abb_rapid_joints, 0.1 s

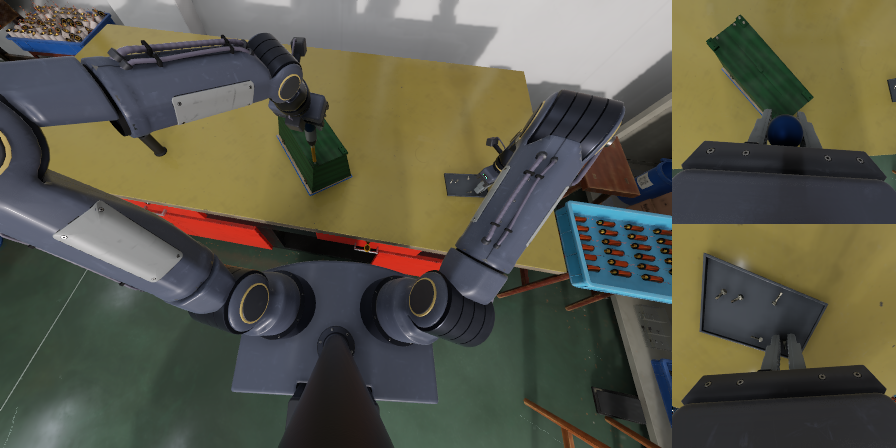R joints 14 51 -34 75 13 48 112, 488 -494 776, 0 -1 -100, 44 -90 1, 10. L joints -9 14 20 106 -39 47 32, 479 87 1050, 47 -12 -88, -26 -97 0, 35. Torso joints 480. Base. Camera 31 2 1470, 39 2 -92, 5 -100 0
T_ROB_R: MoveAbsJ [14.3,51.0,-34.1,74.8,12.6,47.9,112.0], vmax, fine, tool0;
T_ROB_R: g_MoveTo 10.1;
T_ROB_L: MoveAbsJ [-9.3,14.4,19.9,106.1,-38.6,46.7,31.6], vmax, fine, tool0;
T_ROB_L: g_MoveTo 35.2;
Set_torso [480.4];
Set_base [0.0,0.0,0.0];

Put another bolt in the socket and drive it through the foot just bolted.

T_ROB_L: MoveAbsJ [-9.2,14.5,19.9,106.2,-38.7,46.5,31.7], vmax, fine, tool0;
T_ROB_L: g_MoveTo 0.2;
